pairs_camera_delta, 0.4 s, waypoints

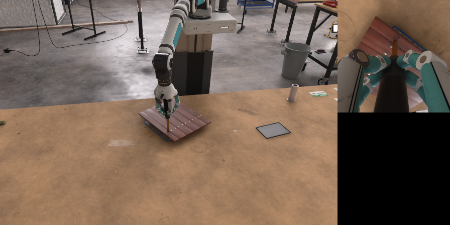R -7 -8 1255, 7 80 59, -36 -53 76, 27, tips 0 -21 146, 20 -6 146, 12 17 146, -12 18 146, -20 -7 146. Base. Camera 864, 0 -83 -56

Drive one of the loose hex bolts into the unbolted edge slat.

position x=+2 y=+10 z=+12 rotation rx=+0.1 ry=-0.1 rz=+0.2 grip=-14 thumb thumb_x=+0 thumb_y=+23 thumb_z=-14 index index_x=-32 index_y=+10 index_z=-24 middle middle_x=-19 middle_y=-27 middle_z=-23 ring ring_x=+20 ring_y=-28 ring_z=-24 little little_x=+32 little_y=+10 little_z=-23 | base forward=+0 left=+0 turn_left=+0.0
